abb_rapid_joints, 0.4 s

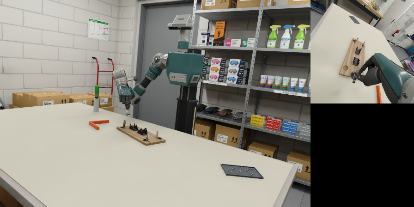R joints 14 28 -6 120 64 -95 -28, 432 -120 125, -4 7 -100, 47 88 5, 0, tips 16 36 124, 16 55 126, 7 45 65, -10 42 58, -22 41 52. Torso joints 681. Base. Camera 1478 867 420, -79 -59 -18, -61 79 9
MoveAbsJ [14.3,28.4,-5.8,120.0,63.7,-95.2,-27.6], vmax, fine, tool0;
g_MoveTo 0.0;
Set_thumb [15.6,36.4,124.2];
Set_index [16.3,55.2,125.5];
Set_middle [6.6,44.8,64.5];
Set_ring [-10.4,41.8,57.7];
Set_little [-21.7,41.0,52.3];
Set_torso [680.8];
Set_base [0.0,0.0,0.0];

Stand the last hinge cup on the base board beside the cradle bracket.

MoveAbsJ [14.8,24.7,-12.9,116.9,63.1,-93.4,-34.1], vmax, fine, tool0;
g_MoveTo 0.3;
Set_thumb [16.1,43.3,122.2];
Set_index [17.3,48.7,123.4];
Set_middle [6.5,44.2,64.8];
Set_ring [-10.6,42.0,57.6];
Set_little [-21.0,40.6,52.5];
Set_base [0.0,-0.1,0.0];
